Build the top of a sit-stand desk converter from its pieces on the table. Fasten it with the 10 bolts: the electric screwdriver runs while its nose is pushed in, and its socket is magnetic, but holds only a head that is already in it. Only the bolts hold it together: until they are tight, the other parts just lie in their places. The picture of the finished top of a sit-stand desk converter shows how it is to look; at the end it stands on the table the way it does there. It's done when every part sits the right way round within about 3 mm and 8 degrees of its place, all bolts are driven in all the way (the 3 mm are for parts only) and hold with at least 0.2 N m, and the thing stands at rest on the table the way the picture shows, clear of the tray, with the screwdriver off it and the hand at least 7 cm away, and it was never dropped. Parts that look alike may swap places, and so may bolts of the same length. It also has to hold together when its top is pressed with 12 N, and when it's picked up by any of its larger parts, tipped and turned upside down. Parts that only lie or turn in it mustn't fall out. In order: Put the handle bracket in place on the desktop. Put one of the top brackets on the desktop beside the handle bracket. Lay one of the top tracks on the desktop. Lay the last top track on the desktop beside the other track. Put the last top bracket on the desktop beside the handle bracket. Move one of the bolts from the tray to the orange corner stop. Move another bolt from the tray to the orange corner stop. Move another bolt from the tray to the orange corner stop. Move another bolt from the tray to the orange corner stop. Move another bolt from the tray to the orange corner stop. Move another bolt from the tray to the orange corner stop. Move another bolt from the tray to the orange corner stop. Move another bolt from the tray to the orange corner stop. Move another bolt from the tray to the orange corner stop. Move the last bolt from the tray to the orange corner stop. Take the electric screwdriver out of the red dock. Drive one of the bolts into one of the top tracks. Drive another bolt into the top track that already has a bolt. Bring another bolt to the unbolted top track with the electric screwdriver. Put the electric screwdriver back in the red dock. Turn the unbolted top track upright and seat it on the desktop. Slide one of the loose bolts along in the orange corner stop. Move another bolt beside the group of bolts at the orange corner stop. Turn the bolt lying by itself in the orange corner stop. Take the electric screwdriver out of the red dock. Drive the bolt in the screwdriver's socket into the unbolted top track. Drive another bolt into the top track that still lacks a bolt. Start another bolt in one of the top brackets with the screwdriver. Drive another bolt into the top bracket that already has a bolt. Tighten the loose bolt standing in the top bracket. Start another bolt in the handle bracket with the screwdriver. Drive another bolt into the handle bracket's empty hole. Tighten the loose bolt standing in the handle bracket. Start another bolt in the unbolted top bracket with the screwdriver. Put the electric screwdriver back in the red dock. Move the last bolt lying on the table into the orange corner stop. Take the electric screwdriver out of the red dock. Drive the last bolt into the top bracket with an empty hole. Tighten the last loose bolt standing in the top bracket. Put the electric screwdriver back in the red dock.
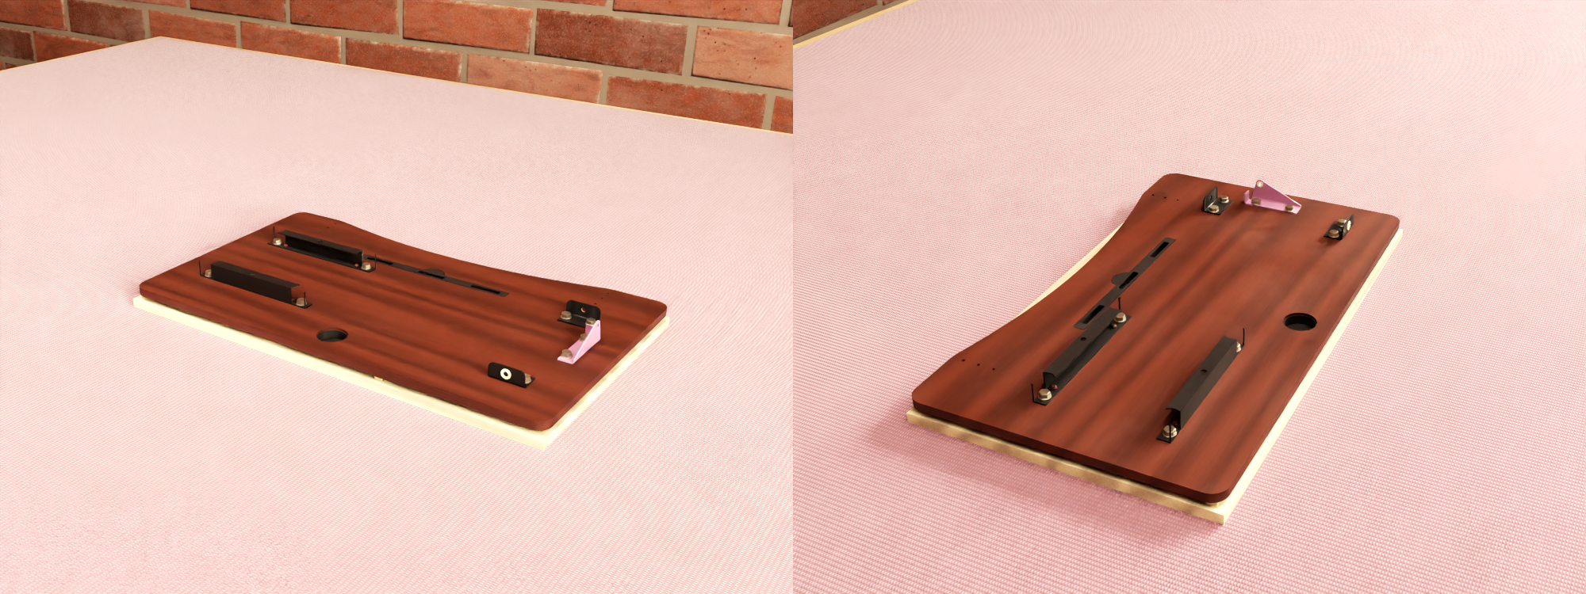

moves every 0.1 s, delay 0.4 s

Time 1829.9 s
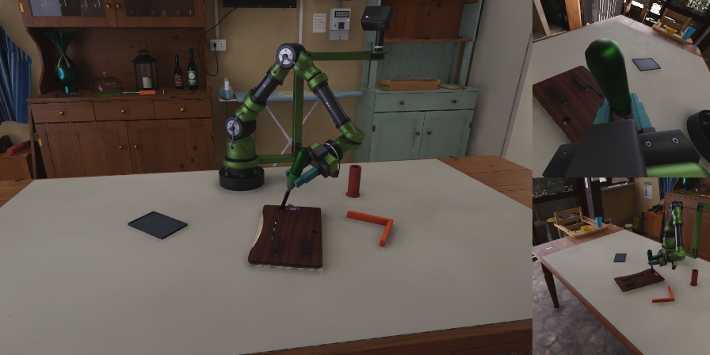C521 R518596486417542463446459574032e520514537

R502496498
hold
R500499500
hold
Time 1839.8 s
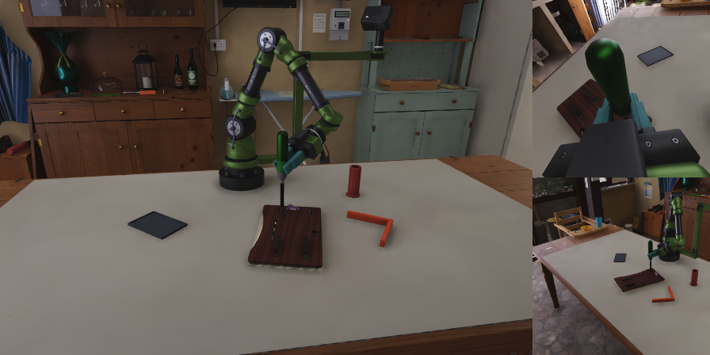C521 R510589491430549448440499580032e505503548

hold
hold
hold
hold
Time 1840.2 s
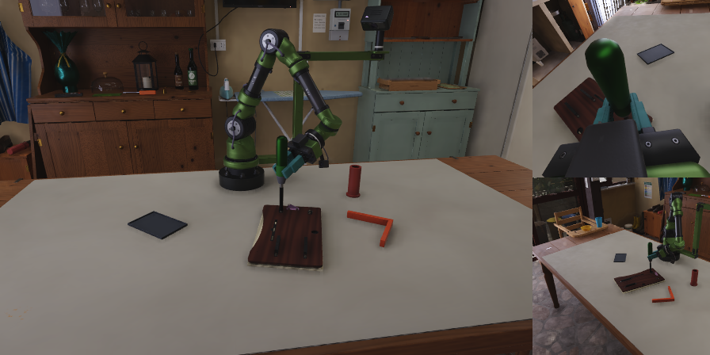C521 R510592491430550448440499580032e507504547

hold
hold
hold
hold
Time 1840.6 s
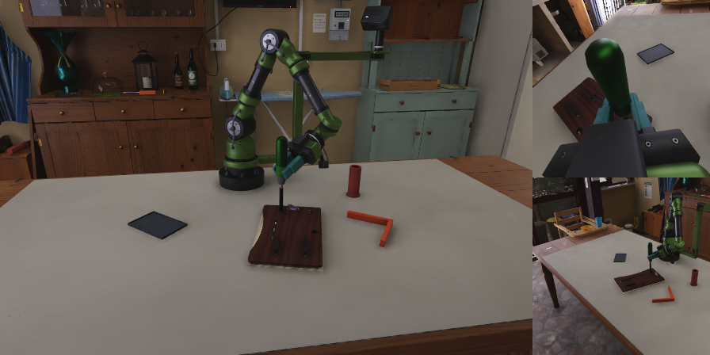C521 R510593491430549448440499580032e508504547

hold
hold
R500502500
R500503500
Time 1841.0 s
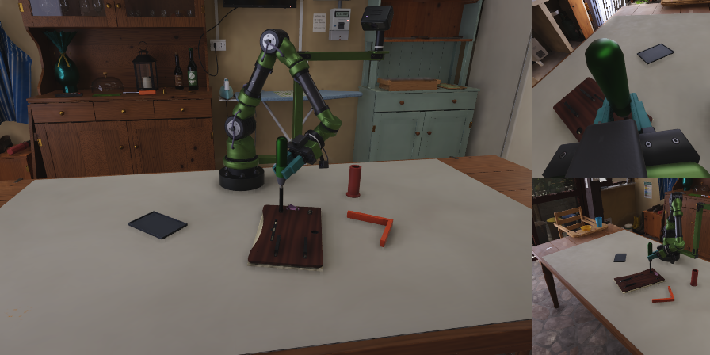C521 R510593491430549448440499580032e508504547

R500504500
R500505500
R500505500
R500504500
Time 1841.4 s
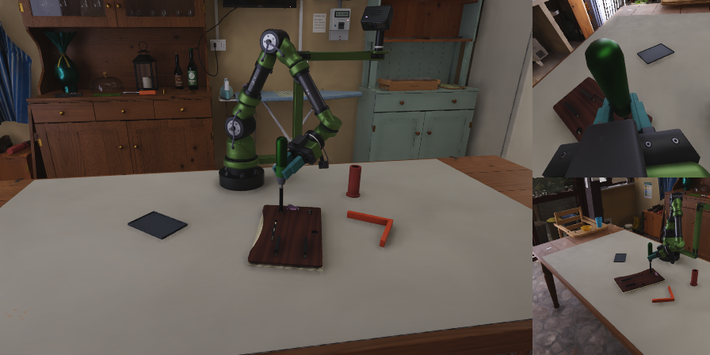C521 R510593491430549448440499580032e508504547

hold
hold
hold
hold
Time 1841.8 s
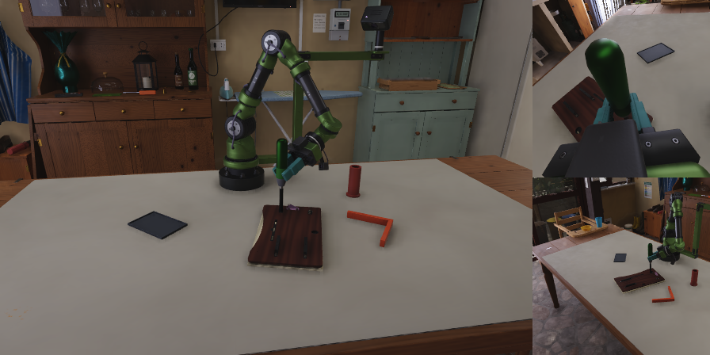C521 R510594491430549448440499580032e509505546

hold
hold
hold
hold
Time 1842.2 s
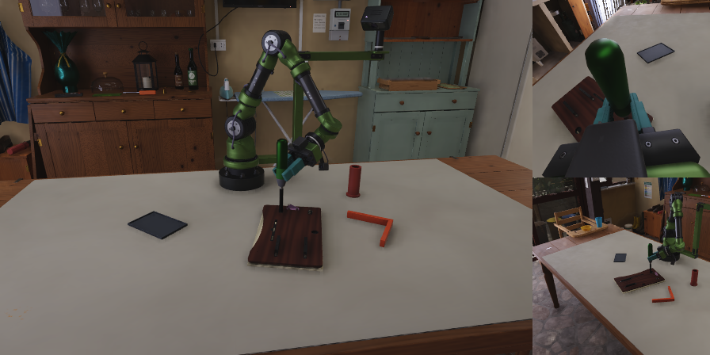C521 R510594491430549448440499580032e509505546

hold
hold
hold
hold
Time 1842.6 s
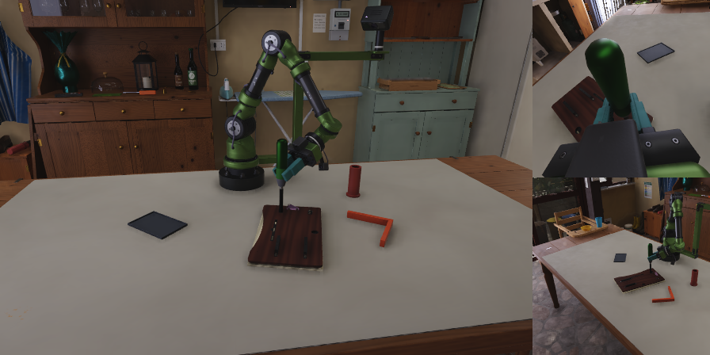C521 R510594491430549448440499580032e509505546

hold
R499503500500500499500
R499505500
R500505500
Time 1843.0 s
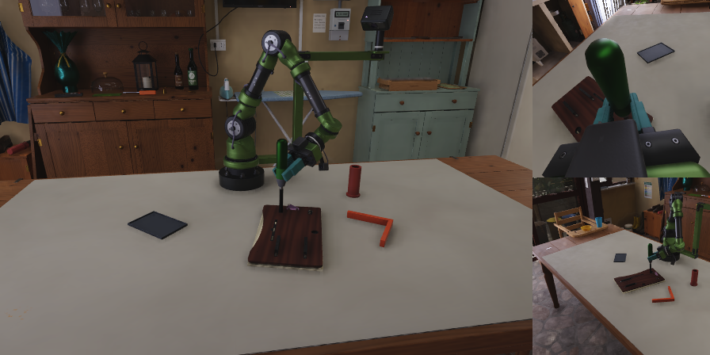C521 R510594491430549448440499580032e509505546

R500505500
hold
hold
hold
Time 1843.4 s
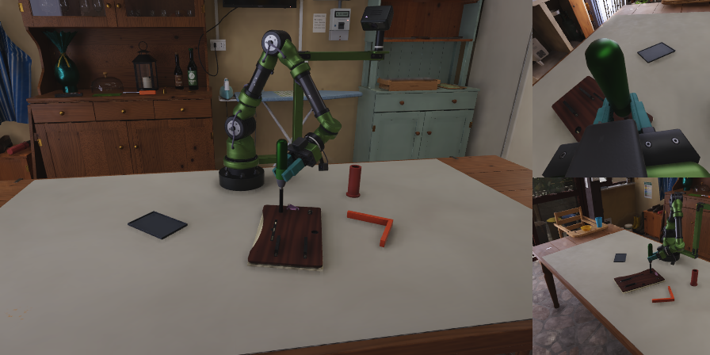C521 R510595491430549448440499580032e509505546

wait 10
R499504499
R500501499501500500500
R501498498502500501500
R503498496504500503500
R505500493506500505500
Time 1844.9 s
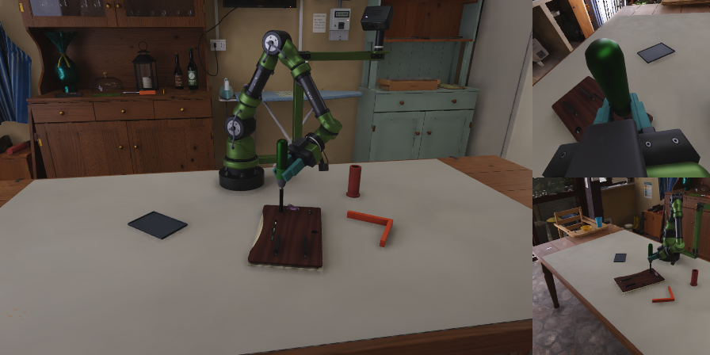C521 R510595491430549448440499580032e509505546

R508502490509500508500
R510503488511500510500
R511504487512500511500
R511504487512500511500
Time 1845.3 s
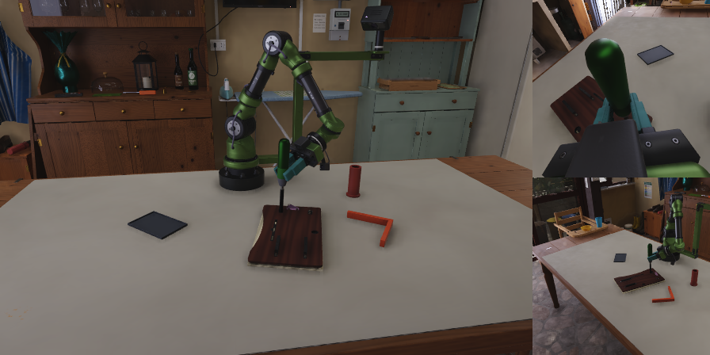C521 R511594490428549450440493580032e510506546

R510505489511500510500
R508504491509499508500
R506502493506499506500
R504500494503500504500
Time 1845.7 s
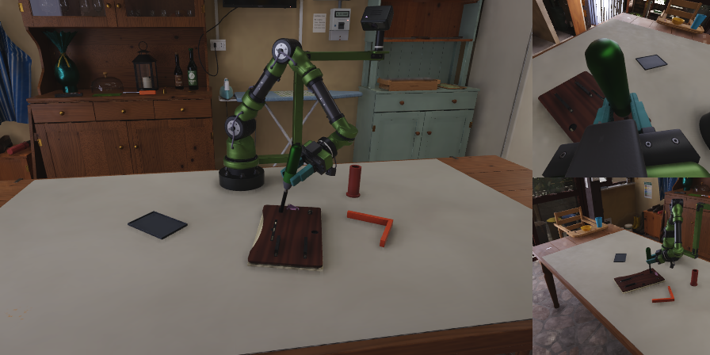C521 R515595485421545459443470577032e517511541

R503495495501500502500
R503493497
R503495498
R501498499
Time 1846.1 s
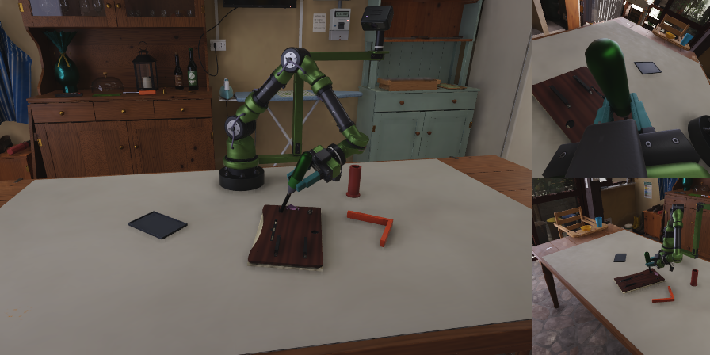C521 R519596481416541464447455572032e523517536

hold
hold
hold
hold
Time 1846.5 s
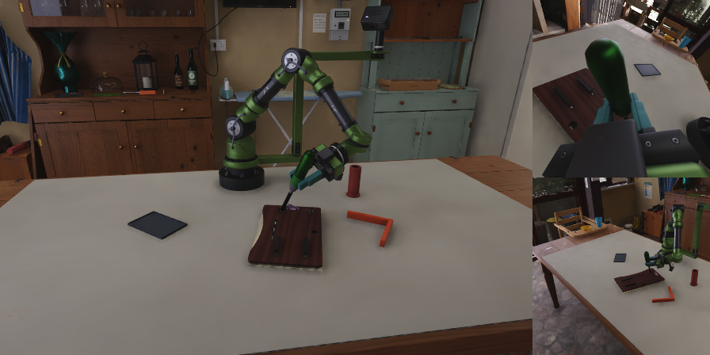C521 R520594480416540464447454572032e524518536

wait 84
R501496501501501499500
R502492503501503497500
R503490504502506495500
R505491506503509494500
R506492508503511492500
R507493509504513490500
R508494510504514490500
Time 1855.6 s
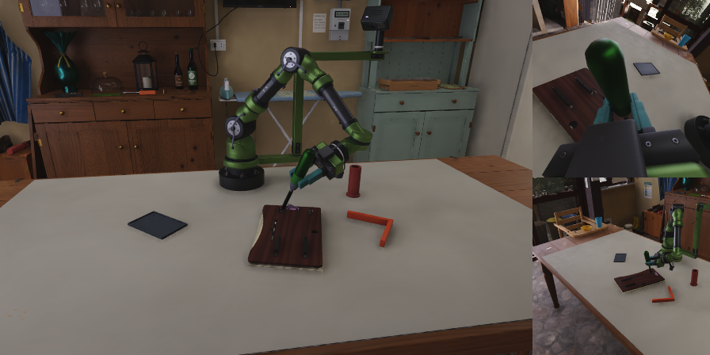C521 R520593480416543466448455572032e523517537

R509495511503514490500
R509496511502514490500
R510497511502514489500
R510498511502515489500
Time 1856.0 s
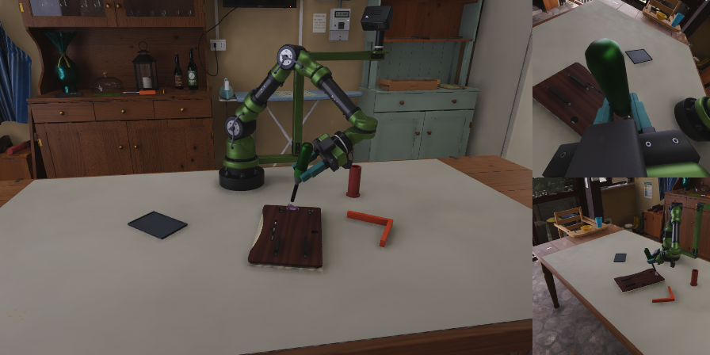C521 R522590483418554483455457578032e520515536

R511498511502515490500
R511498511501514490500
R512499511500514490500
R512499511499515490500
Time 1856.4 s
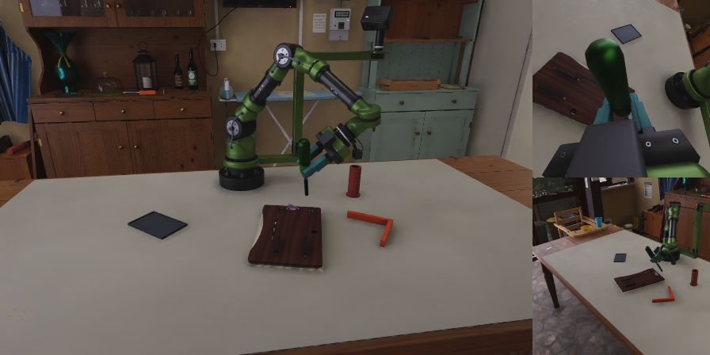C521 R526588488426567502466460585032e518514534

R512499511499515490500
R512499511498515491500
R513499511498516491500
R514499511498516492500
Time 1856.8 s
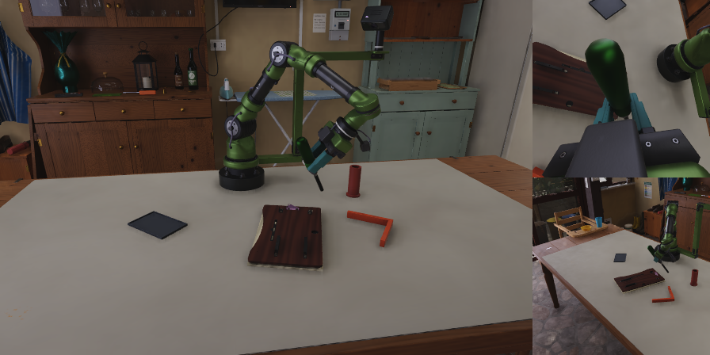C521 R531588493440578518480463591032e515513533

R515499511497516493500
R515498512496516494500
R515498513496517495500
R515497513496517496500
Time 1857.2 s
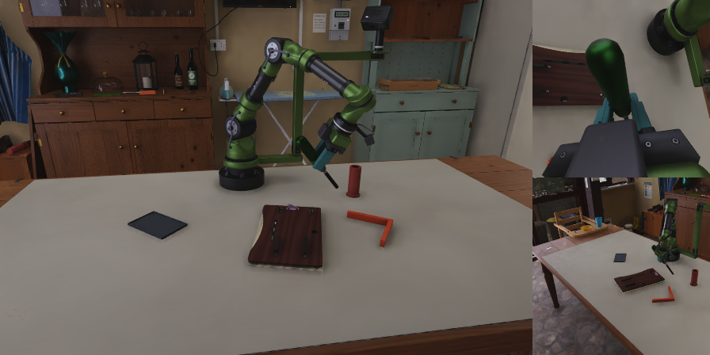C521 R537588498458587528497468595032e511510534

R516495513496517497500
R516494514495517499500
R515494514496517501500
R515492514497517503500
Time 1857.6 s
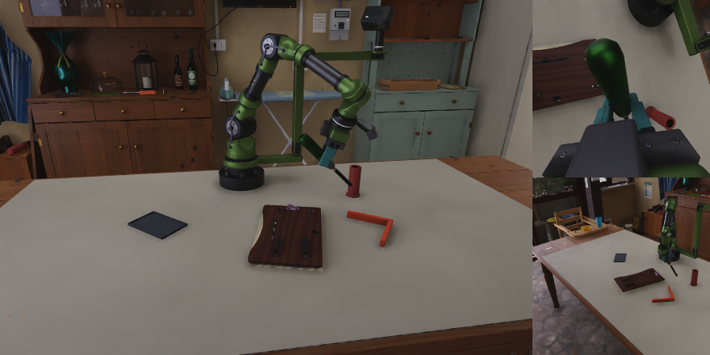C521 R544587503475592531518473594032e508507538

R515491514498517505500
R515490514500517506500
R514489514501516508500
R514488515503515509500
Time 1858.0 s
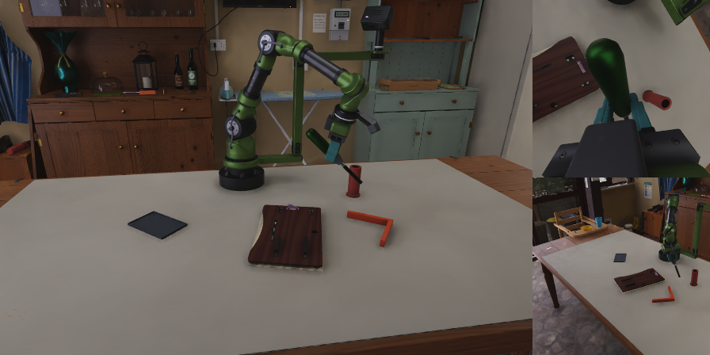C521 R551586509485594530542478588032e506505542

R513487515504515509500
R512487514506515509500
R511488514507514510500
R511489514508513510500
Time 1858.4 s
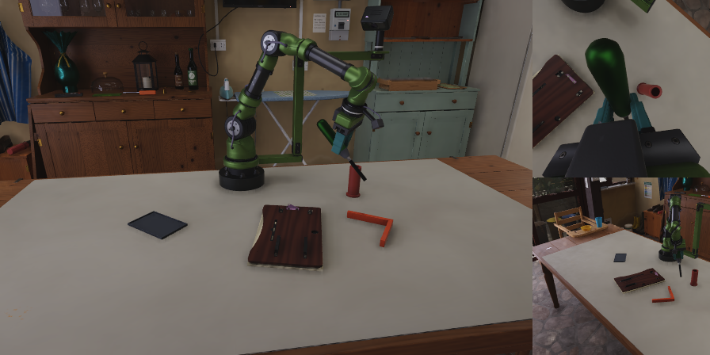C521 R558581515484593533565485574032e509506544

R512489514509512509500
R512489513511512508500
R511490513512512508500
R510491512512511508500
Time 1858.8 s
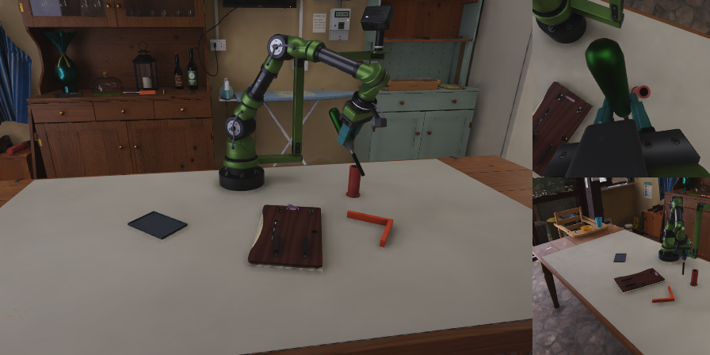C521 R563576521480587544582490557032e514509543

R510491512512510508500
R511492511513510507500
R510494510513510506500
R509495509512509505500
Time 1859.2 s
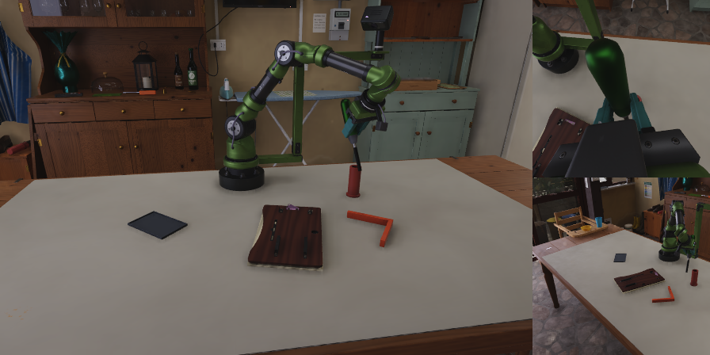C521 R568572527479576561592494539032e519513539

R507496508510507504500
R505497505507505502500
R503498503505503501500
R502498502503502501500
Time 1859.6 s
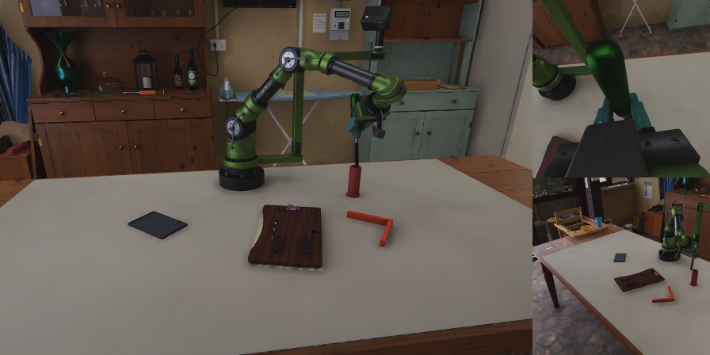C521 R573569532483561577597498523032e523518535

R501499501
hold
hold
hold
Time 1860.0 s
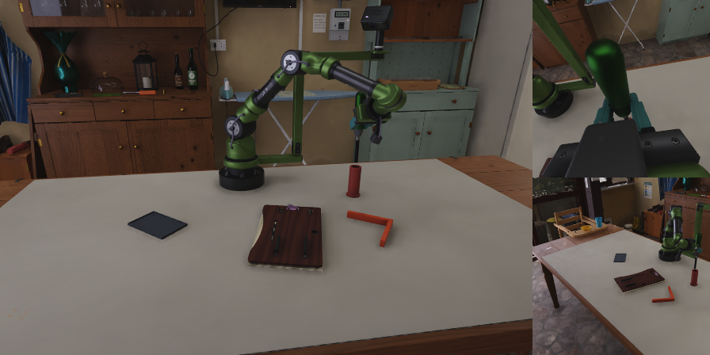C521 R575568535487551585599500515032e524519533

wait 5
R500503500
R499508500
R499516500
R500523500
R500528500
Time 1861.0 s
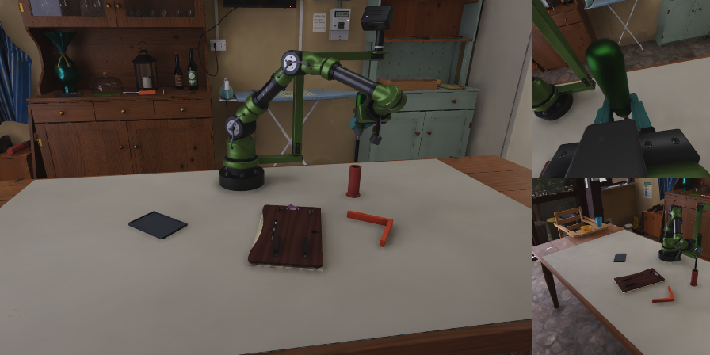C521 R575568535488550586599500514032e524519533

R500532500
R500533500
R500532500
R500526500
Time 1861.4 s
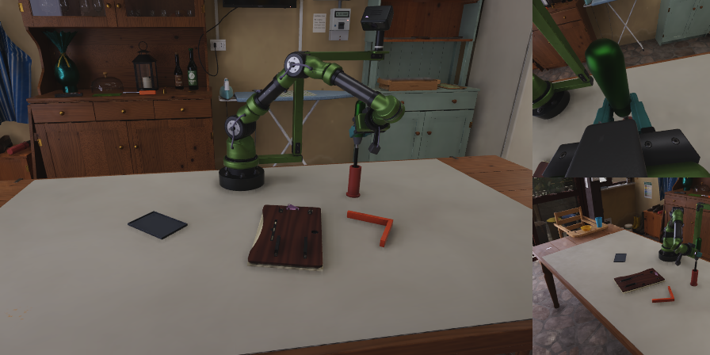C521 R575576535487550586599500514032e526521534

R500520500
R500514500
R500509500
R499506500
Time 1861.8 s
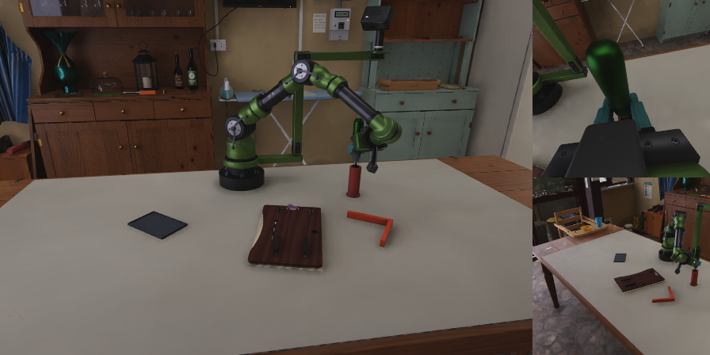C521 R575590535487550586599500515032e531526534

R499504501500500500528
R498502501
hold
hold
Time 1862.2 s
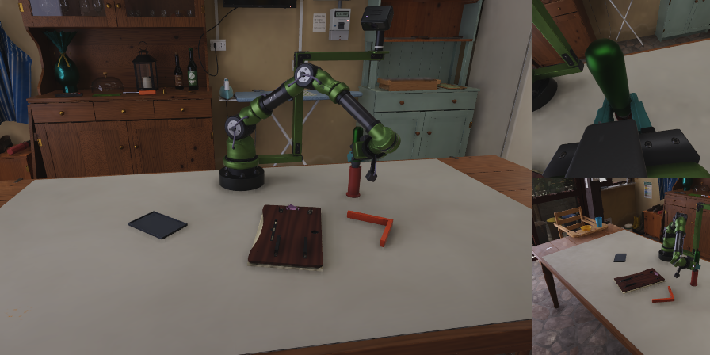C521 R575596535488550586599499514032e534529534

hold
R500500500
hold
hold
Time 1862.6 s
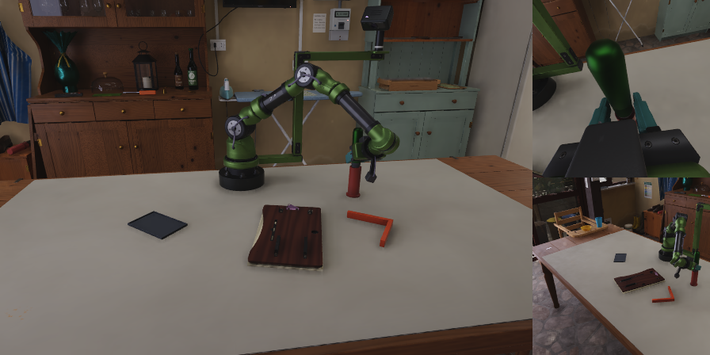C521 R575596535488550586599499514049e534529534

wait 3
Re504502505
R500500499
R501497495
R502494490
R502490484
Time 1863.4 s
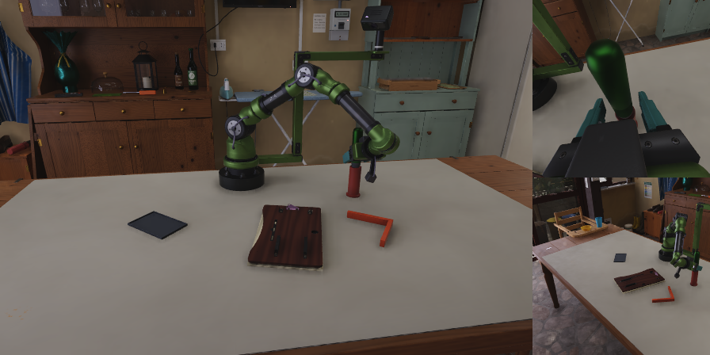C521 R575596535488550586599500514060e534529534

R503487478
R504487476
R503488478
R502490483
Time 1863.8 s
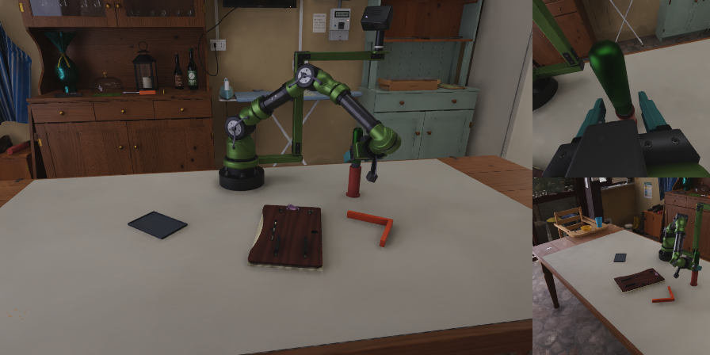C521 R575595533488550586599500514060e535530534

R502494489
R501497495
hold
hold
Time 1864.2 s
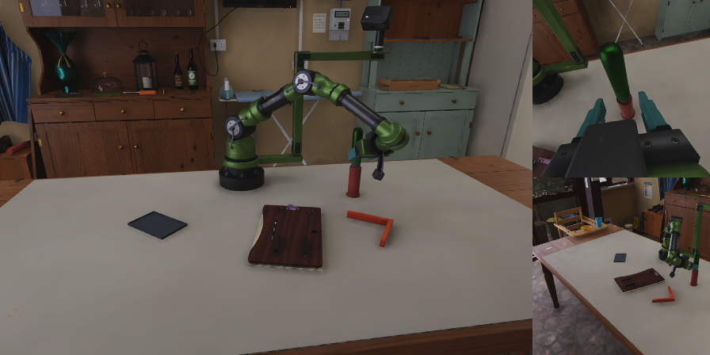C521 R577589523488550586599500514060e532533525

R500500500
hold
hold
hold
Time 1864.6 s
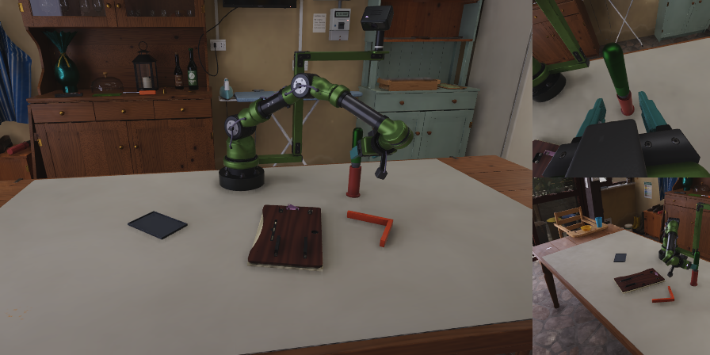C521 R577588520488550586599500514060e531535522

hold
hold
hold
hold
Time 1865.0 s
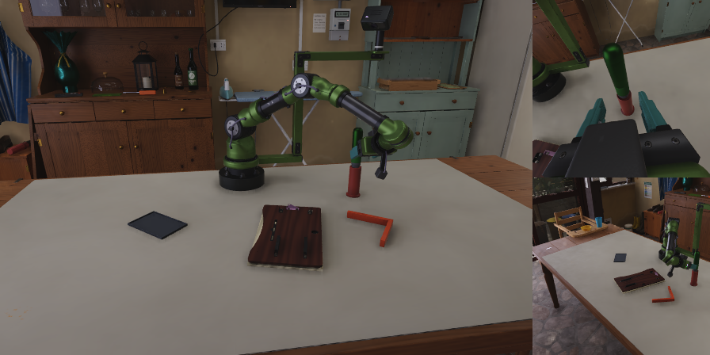C521 R577588520488550586599500514060e531535522

hold
hold
hold
hold
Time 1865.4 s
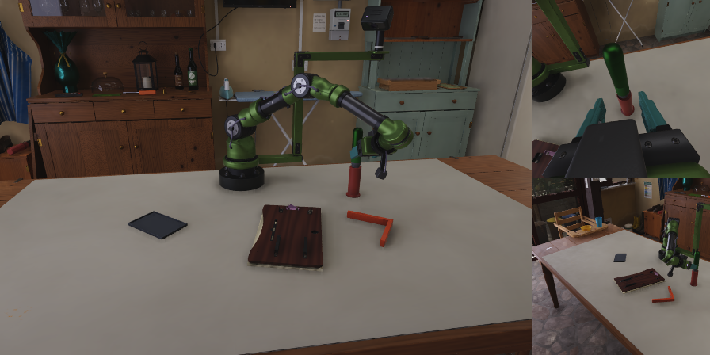C521 R577588520488550586599500514060e531535522

done
